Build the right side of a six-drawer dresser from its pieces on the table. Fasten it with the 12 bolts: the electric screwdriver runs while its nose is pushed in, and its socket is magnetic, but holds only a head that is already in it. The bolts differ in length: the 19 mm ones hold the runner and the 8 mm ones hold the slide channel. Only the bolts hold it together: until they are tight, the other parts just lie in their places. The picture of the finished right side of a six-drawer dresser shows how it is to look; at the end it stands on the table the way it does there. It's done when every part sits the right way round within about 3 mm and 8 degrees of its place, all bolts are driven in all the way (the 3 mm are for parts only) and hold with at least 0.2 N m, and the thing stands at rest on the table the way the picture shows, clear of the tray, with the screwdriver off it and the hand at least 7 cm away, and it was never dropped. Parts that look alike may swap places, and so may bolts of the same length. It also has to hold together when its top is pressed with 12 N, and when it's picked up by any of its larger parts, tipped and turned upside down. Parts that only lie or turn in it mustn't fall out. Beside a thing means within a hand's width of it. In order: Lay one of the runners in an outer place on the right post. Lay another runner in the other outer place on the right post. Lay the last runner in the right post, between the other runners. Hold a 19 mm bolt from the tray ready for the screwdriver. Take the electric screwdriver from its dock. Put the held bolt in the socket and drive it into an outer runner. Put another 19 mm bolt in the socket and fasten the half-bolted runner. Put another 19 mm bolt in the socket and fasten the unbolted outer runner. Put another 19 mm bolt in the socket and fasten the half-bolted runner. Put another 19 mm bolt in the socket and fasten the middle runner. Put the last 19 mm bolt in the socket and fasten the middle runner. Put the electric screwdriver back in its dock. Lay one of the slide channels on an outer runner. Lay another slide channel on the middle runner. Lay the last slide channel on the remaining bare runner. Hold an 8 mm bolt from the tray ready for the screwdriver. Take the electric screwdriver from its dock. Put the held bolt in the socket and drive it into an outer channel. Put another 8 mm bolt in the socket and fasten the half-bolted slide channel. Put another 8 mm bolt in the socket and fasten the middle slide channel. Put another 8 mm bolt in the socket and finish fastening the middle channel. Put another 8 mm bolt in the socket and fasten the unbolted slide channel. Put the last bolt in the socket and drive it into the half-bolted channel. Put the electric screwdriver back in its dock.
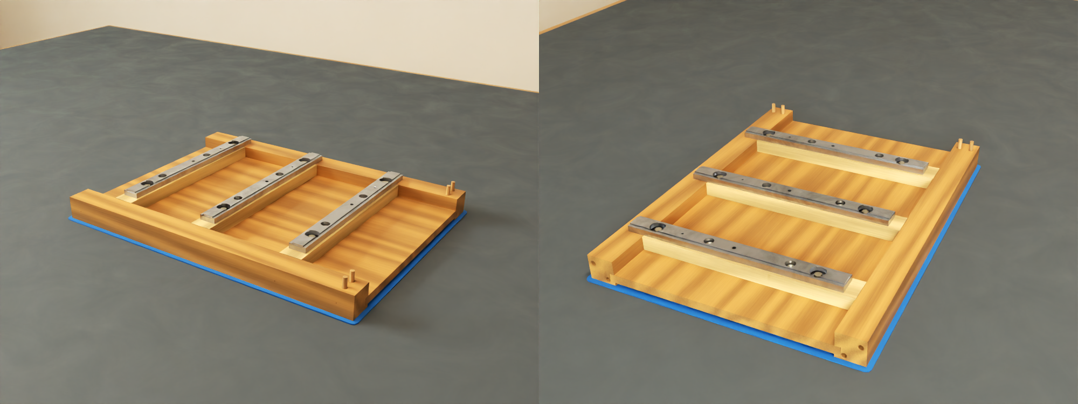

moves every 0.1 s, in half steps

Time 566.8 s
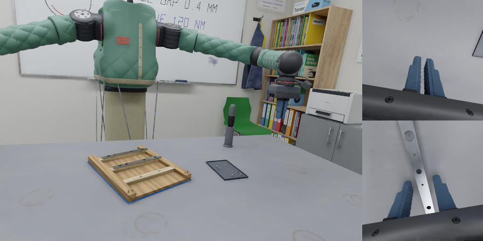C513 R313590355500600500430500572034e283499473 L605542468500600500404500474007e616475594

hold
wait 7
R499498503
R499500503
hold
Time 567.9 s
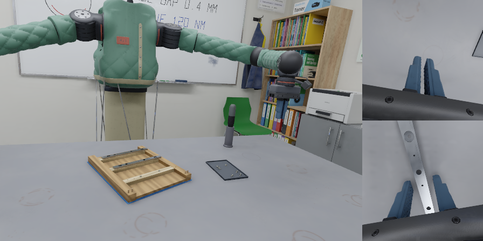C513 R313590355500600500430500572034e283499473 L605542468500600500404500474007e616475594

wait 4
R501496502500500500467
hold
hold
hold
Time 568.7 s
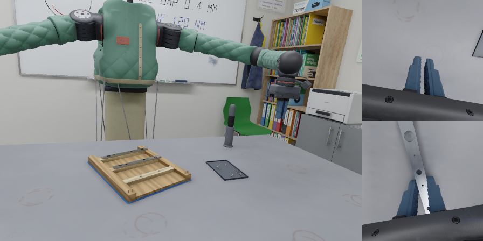C513 R313590355500600500430500572016e283499473 L605542468500600500404500474007e616475594

hold
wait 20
Le499486480
Le501474479
Le501472479
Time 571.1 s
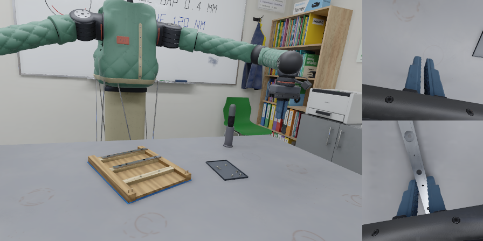C513 R313590355500600500430500572016e283499473 L605542468500600500404500474007e617472594

Le501476479
Le500476478
Le500476478
Re516502488 Le500474478
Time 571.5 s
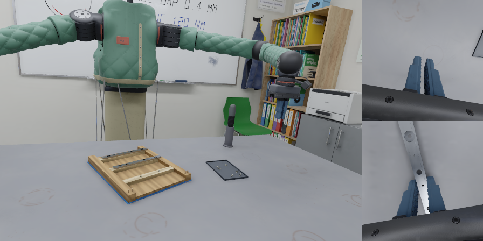C513 R313590355500600500430500572016e283499473 L605542468500600500404500473007e617465593

Le499476479
Le498474477
Re517510490 Le500474476
Le499474474
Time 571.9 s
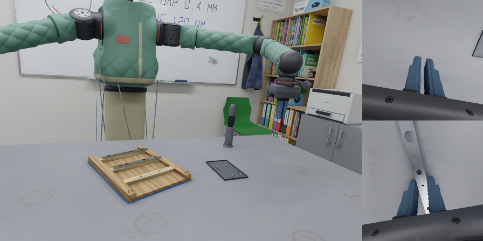C513 R313590355500600500430500572016e283498473 L605542468500600500404500474007e618459592

Le498480477
hold
hold
hold
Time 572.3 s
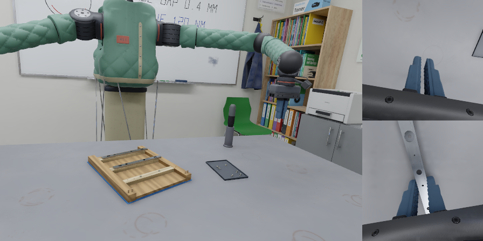C513 R313590355500600500430500572016e283498473 L605542468500600500404500473007e618456591

hold
hold
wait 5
R501480502 L488506499
R501454502 L467522491501502502500
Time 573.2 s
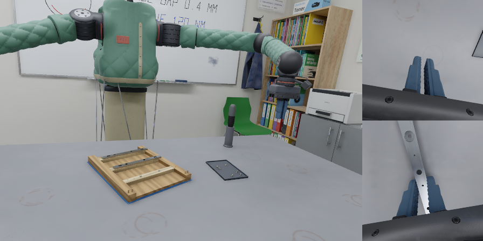C513 R313589355500600500430500572016e283498473 L605543468500600500404500473007e618456591

R514430507500492500500 L442538485501506502500
R543422515500478500500 L423546481501508502500
R571438524500464500500 L415550480502508499500e485520432
R595466532502452499500 L412554478502508499500
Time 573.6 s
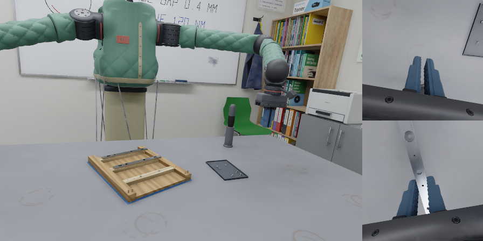C513 R322575357500600500420500560016e279492474 L590553464499600502402500478007e616460582

R601488536502448499500 L415554476501508502500
R605496539500448500500 L414556477501508502500e480530425
R605492539499446498500 L411550476500508500500
R605494539501446497500 L411546476500510500500
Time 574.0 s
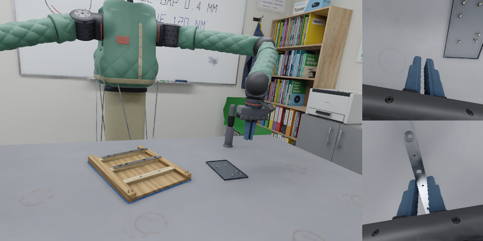C513 R344575365500600500403500525016e281494473 L571565458499600503401500484007e613465569

R604490537502448499500 L415546476501508502500
R608494541500446500500 L419554479503508501500e467532421
R606494541500448500500e544512470 L441550484500506500500
R604494541500448500500 L468546493
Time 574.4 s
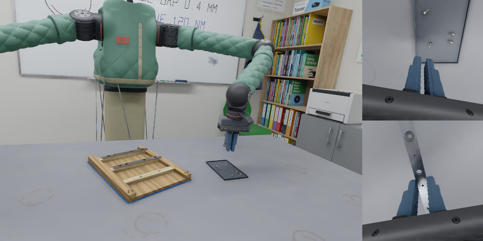C513 R366574372500600500401500486016e286496469 L555576453499600504401500490007e607470556

R605490543500446500500 L489536501
R605490543500446500500
R600490539500448500500 L501500502500500500500
R603496540502448499500
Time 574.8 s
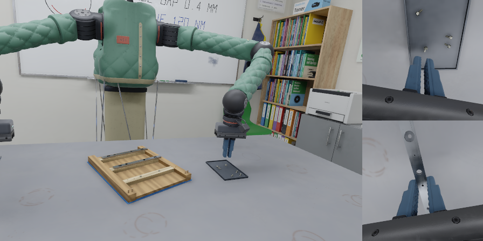C513 R388573381499600500414499449016e294498464 L553581453499600504400500490007e606473554

R605496539501448497500 L499498503
R606494536499448498500
R607494538500446500500
R612496540500446500500
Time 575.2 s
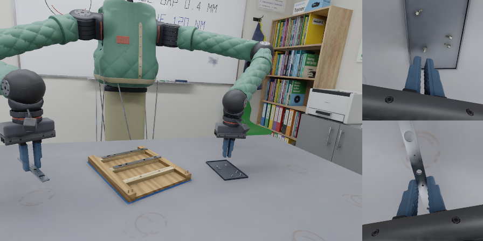C513 R411573388500600500441500420016e305501458 L553581453499600504400500490007e606473554

R609496539500446500500
R605496539500446500500
R600494539499448498500
R603496540499448498500
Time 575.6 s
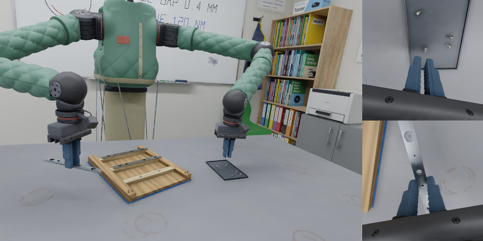C513 R434573396500600500477500403016e320503452 L553581453499600504400500490007e606473554

R604494537500448500500
R605494539500448500500
R607492540500446500500
R604490537500446500500
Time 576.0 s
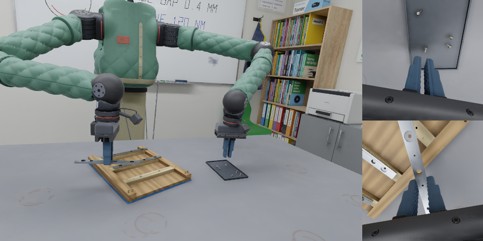C513 R457572404499600500516500401016e338504446 L554581453499600504400499490007e606473554

R604490537501446497500
R599494537501448497500
R597502536499450498500
R588516536500454500500
